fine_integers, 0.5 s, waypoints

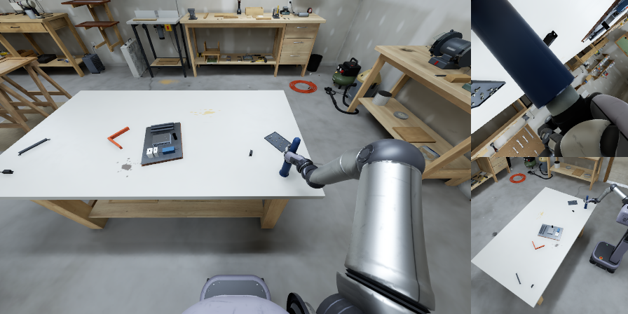R 638 -268 890, 92 -36 -13, 35 93 -14, 0, tips 15 52 97, 18 56 104, 4 33 102, -10 44 102. Base. Head 0 50. Camera 124 -1 1436, 65 0 -76, 0 -100 0
63844,-26839,88963,2002,17038,-3854,0,1477,5190,9747,1752,5644,10444,420,3266,10185,-1041,4441,10192,0,0,0,-11,8655

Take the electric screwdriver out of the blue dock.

63679,-26976,89398,1959,16912,-3960,1450,1334,2801,10295,1755,7404,10548,419,5691,10558,-1040,5882,10186,-2,-3,0,-4,8655
